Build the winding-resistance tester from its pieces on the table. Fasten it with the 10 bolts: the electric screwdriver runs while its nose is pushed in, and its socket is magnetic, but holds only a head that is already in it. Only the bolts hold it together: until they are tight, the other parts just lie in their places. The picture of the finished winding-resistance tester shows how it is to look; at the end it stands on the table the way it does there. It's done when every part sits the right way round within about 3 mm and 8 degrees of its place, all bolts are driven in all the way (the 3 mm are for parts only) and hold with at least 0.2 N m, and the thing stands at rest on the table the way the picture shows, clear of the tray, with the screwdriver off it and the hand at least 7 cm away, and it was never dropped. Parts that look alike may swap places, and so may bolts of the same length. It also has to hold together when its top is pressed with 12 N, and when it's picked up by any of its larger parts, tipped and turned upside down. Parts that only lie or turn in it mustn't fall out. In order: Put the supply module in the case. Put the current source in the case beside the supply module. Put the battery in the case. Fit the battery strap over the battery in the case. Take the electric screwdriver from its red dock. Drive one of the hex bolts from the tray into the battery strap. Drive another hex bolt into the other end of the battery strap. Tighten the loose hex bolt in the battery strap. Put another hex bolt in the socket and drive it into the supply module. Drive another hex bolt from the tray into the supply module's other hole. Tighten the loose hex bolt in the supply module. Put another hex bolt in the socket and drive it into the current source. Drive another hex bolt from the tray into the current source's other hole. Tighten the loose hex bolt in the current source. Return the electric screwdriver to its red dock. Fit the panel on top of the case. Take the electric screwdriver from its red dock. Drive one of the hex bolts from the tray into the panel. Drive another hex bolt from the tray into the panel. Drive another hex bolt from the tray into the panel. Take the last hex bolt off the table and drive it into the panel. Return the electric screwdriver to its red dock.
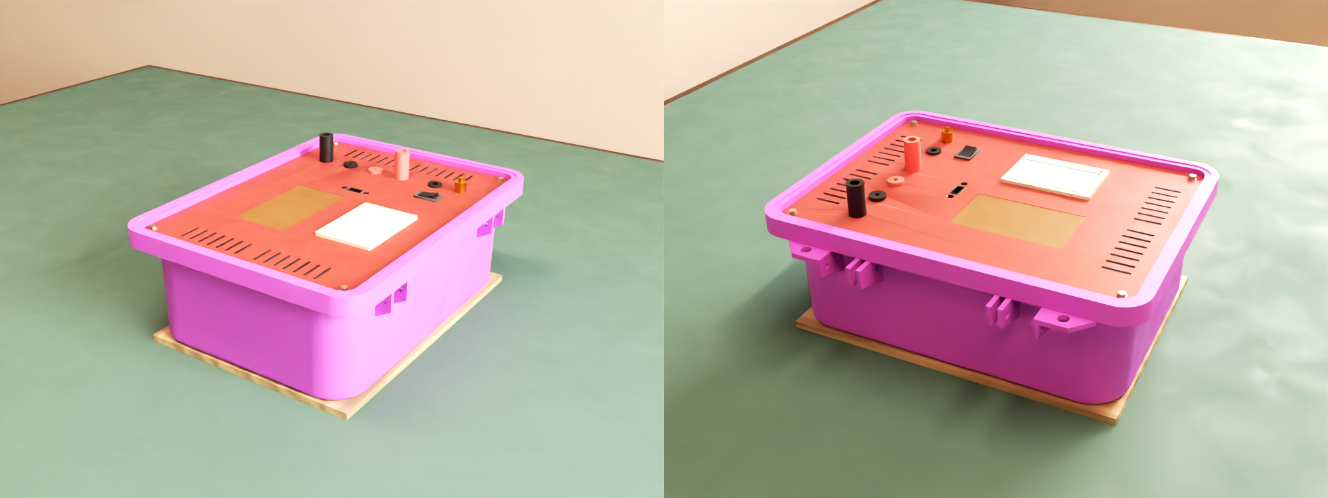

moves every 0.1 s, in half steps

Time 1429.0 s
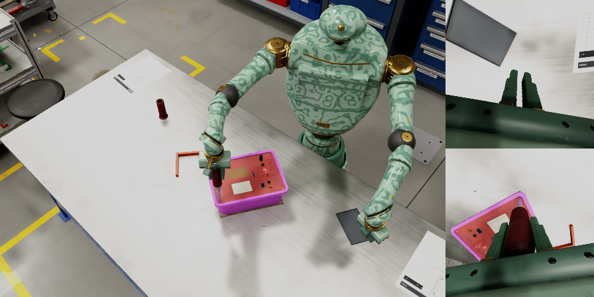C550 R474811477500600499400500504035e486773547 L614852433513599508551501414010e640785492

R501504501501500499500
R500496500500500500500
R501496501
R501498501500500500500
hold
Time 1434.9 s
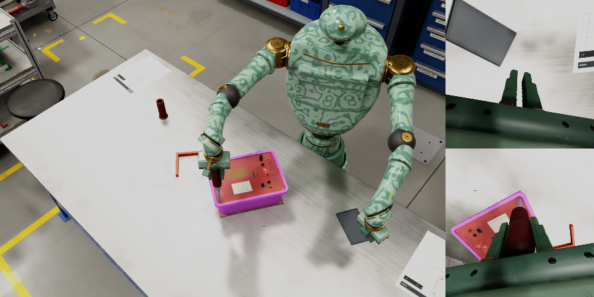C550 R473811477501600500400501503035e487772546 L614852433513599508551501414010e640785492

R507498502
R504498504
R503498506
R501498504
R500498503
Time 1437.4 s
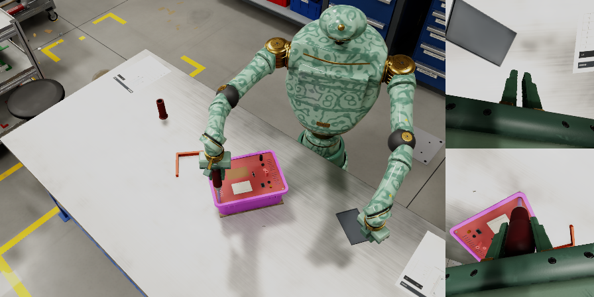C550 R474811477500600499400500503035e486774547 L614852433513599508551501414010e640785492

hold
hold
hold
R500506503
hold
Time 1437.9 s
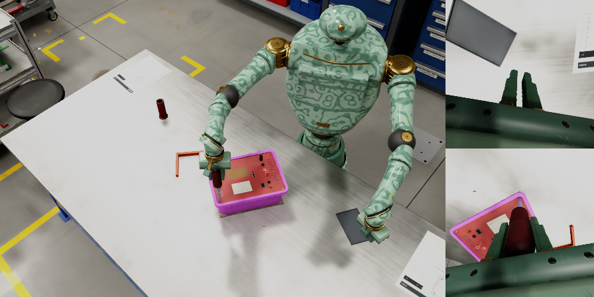C550 R474812477500600499400500503035e486774547 L614852433513599508551501414010e640785492

hold
hold
hold
hold
hold
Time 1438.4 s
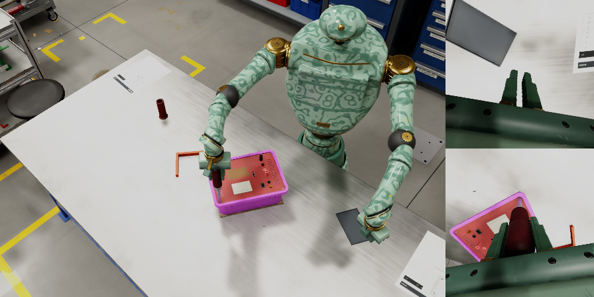C550 R474812477500600499400500503035e486774547 L614852433513599508551501414010e640785492

hold
hold
hold
hold
hold
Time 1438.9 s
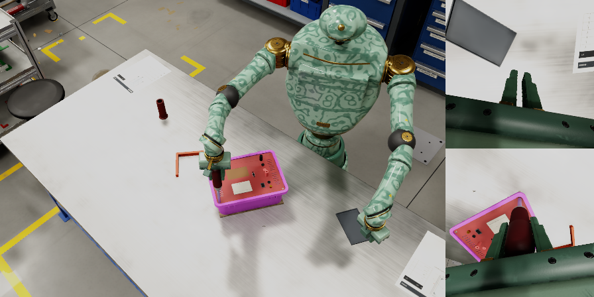C550 R474812477500600499400500503035e486774547 L614852433513599508551501414010e640785492

hold
hold
hold
hold
hold
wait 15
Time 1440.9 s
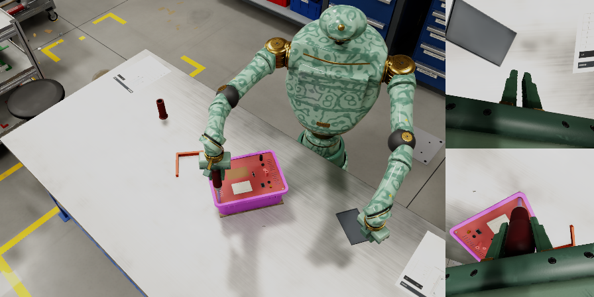C550 R474812477500600499400500503035e486774547 L614852433513599508551501414010e640785492

hold
hold
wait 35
R501502501
R501496501
R501488501
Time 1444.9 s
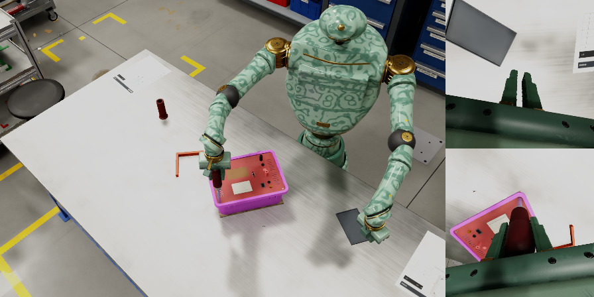C550 R474811477500600499400500503035e486773547 L614852433513599508551501414010e640785492

R501476504
R501456504
R503446503
R503446500
R500454500
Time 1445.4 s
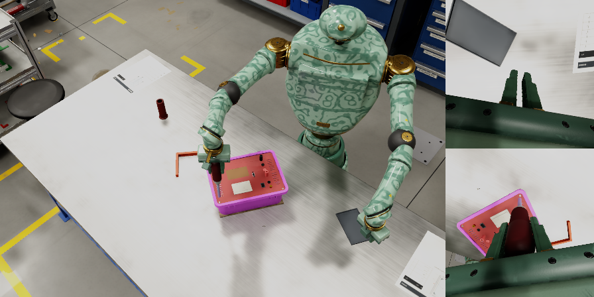C550 R474801477501600500400501503035e487767545 L614852433513599508551501414010e640785492

R501466501
R501478501
hold
hold
hold
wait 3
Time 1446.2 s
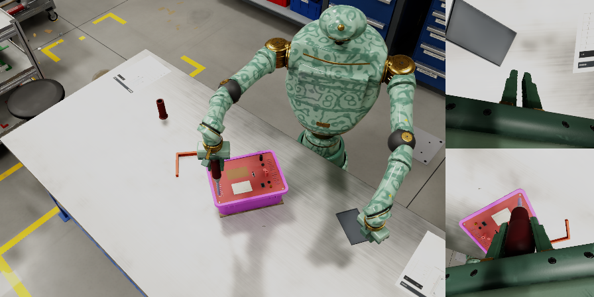C550 R474797477501600500400501503035e488764545 L614852433513599508551501414010e640785492

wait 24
B500499497
B500497487
R500496503 B499495473
B498492459
B498490447
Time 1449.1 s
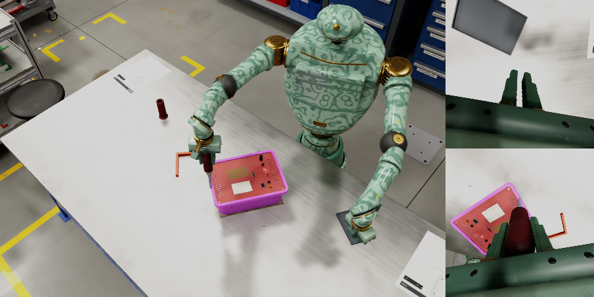C550 R463797488501600500401501511035e482764554 L599852433513599507544501410010e630785490

R499496504497500500500 B498488438
B497487431
B497486428
B497485427
B497486428
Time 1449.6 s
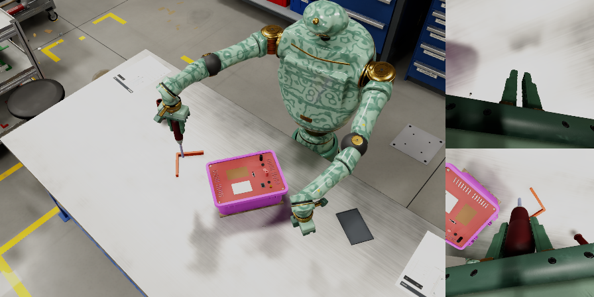C550 R432797531500600499407501536035e468765591 L550852443515599504520501402010e595785490

B497487433
B498488442
B498491454
B499493466
B499496479
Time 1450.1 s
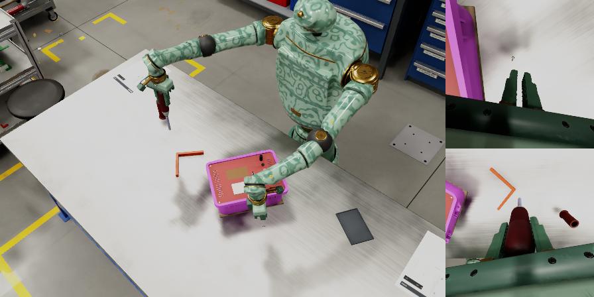C550 R417797569500600498416501554035e463765621 L515852460515599500500500400010e568785497

hold
hold
hold
hold
hold
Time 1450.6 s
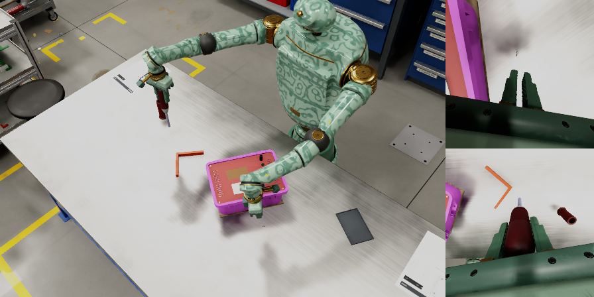C550 R416797572500600499416501555035e464765623 L513852461515599500499501400010e566785498

hold
hold
hold
hold
hold
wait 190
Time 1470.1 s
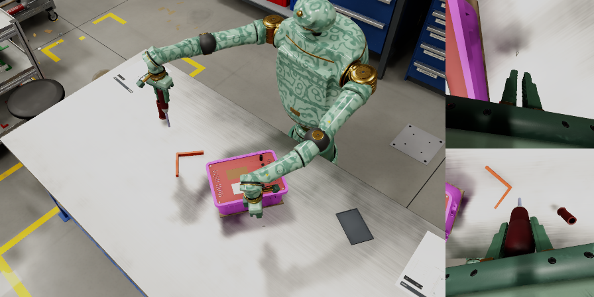C550 R416797572500600499416501555035e464765623 L513852461515599500499501400010e566785498

L501500504500500503500
L503504506501502510500
L506516509501506518500
L507530510501508527503
L511548509502508531503
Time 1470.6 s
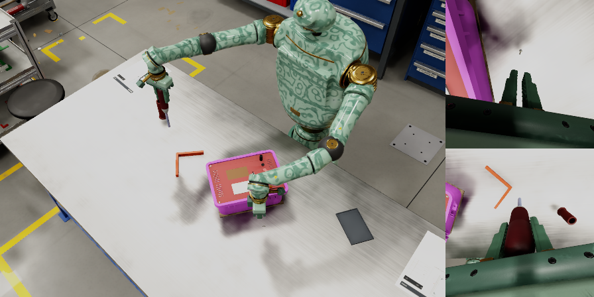C550 R416797572500600499416501555035e464765623 L514857463500600500494500400013e578789490

L513558504502508531503
L511560500501506524496
L507554499500504514500
L506540500
L504522501500502503500
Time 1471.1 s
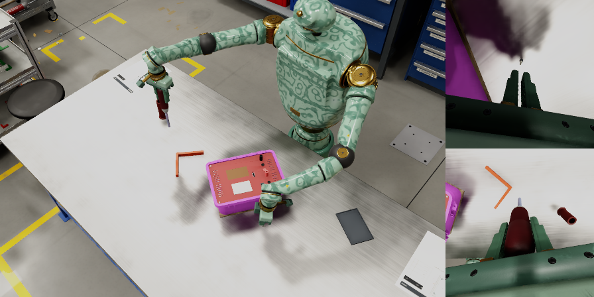C550 R416797572500600499416501555035e464765623 L516871463485599502490500401007e589798489

L503508500
hold
hold
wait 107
L500502503
L500506503
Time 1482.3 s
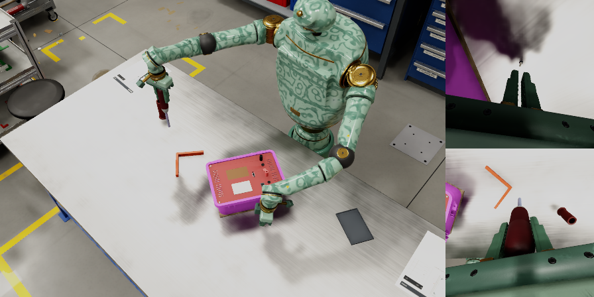C550 R416797572500600499416501555035e464765623 L516872463485599502489500401007e589799489

L500512503
L499518504
L499522504
L500522503
L501516501
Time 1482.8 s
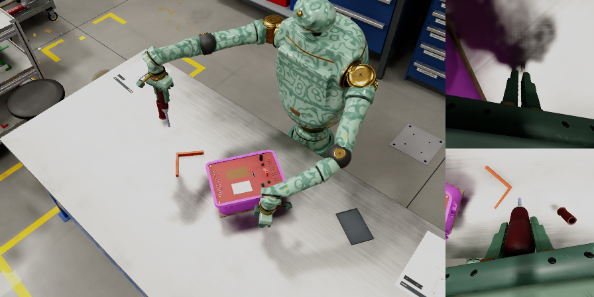C550 R416797572500600499416501555035e464765623 L515877464485599502489500401007e587801491

L501510501
L501506501
L501506501
hold
L501506501500500500493
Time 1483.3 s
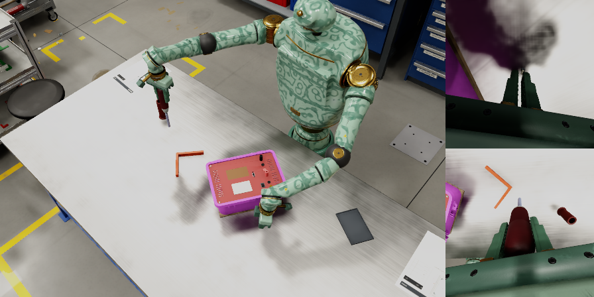C550 R417797572500600499416501555035e464765623 L515878464485599502489500401007e587802491

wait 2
L501506499
hold
L501498499
L501486499500498500500
L501462501504492501500
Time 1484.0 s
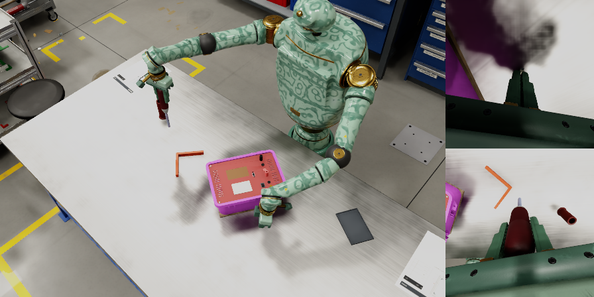C550 R416797572500600499416501555035e464765623 L515878464485599502490500401002e587802491

L503436503507486502500
L504416504513476504500e526462472
L503404509520466506500
L504396513525456506500
L504394518530450505500
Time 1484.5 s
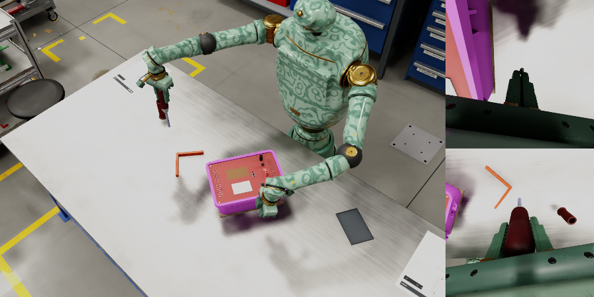C550 R416797572500600499416501555035e464765623 L516855465479597510516513402002e595792484

L509392527531448503500
L515394533534446501500
L522398543535448499500
L527404554537448498500
L537420567538450496500
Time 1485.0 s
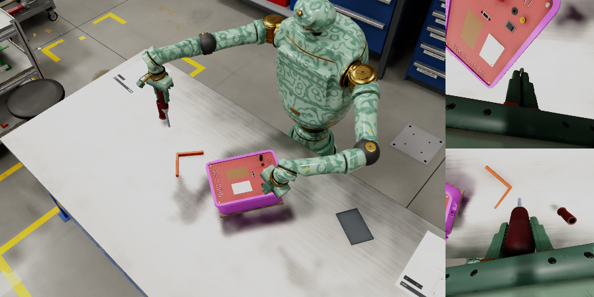C550 R416797572500600499416501555035e464765623 L519831474470592524555537425002e608782479

L544438577538452496500
L547464586541452494500
L548490590543452492500e571490501
L549514591543454489500
L548528590544456488500
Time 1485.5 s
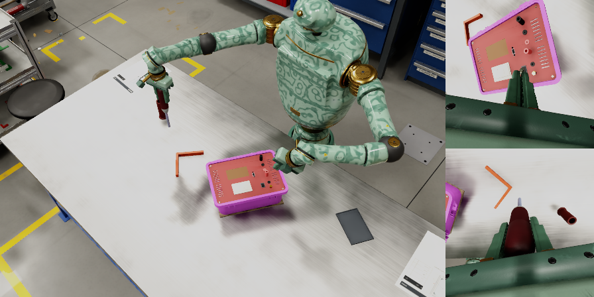C550 R416797572500600499416501555035e464765623 L532821498459582540583551480002e627778478

L547546586544458488500
L545560581544458485500
L544568574546458484500
L541572569546460481500
L537578561546464481500
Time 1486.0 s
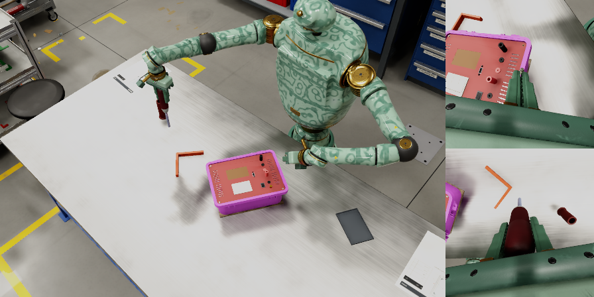C550 R416797572500600499416501555035e464765623 L542835517452570552588539528002e640783482

L533586554546464481500
L529582547543468481500
L525572537536474482500
L518552527526482486500
L511532520517488492500
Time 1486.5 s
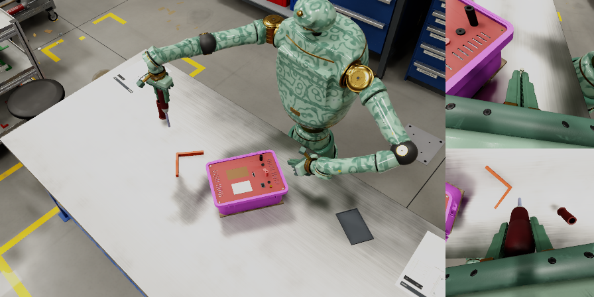C550 R417797572500600499416501555035e464765623 L550857530446556563578504563002e643793486

L507516510509494494500
L503506503
L501500501500500500500
hold
hold
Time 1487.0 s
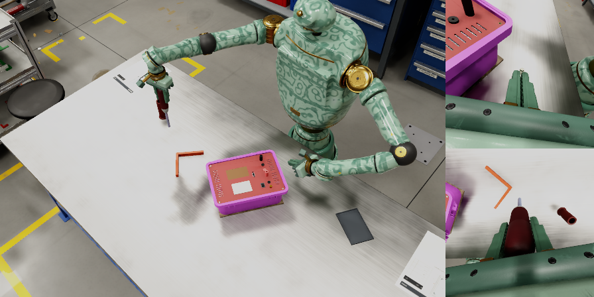C550 R416797572500600499416501555035e464765623 L551859531446555564576500565002e643794486

hold
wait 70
R508496500
R518496496499498499500
R538498491497494497500
R558498485497490497500
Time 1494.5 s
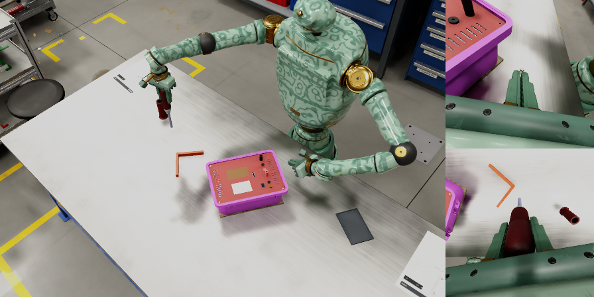C550 R421797571501600498415502553035e463766625 L551859531446555564576500565002e643794486

R577496481496488499500
R592494480494488494500
R598494480494486494500
R595492480494486494500
R594492479494486494500
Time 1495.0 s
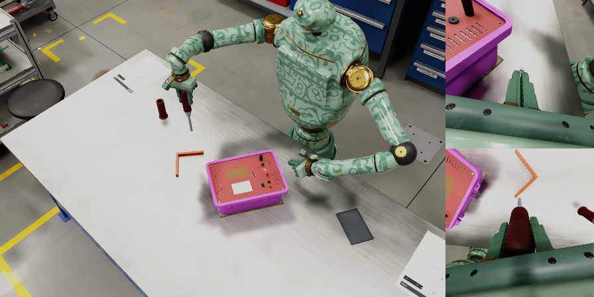C550 R441797566503600494410506543035e461769633 L551859531446555564576500565002e643794486

R595492478493486493500
R595490478493484493500
R594488479493484496500
R594490479493486496500
R595490478493486496500
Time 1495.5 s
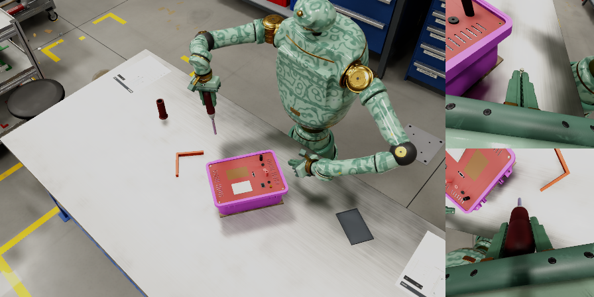C550 R469795559509599488405512529035e461769632 L551859531446555564576500565002e643794486

R597490476493486496500
R595488475493486496500
R597488476494488497500
R598488478494490497500
R598490480496494499500e516500454
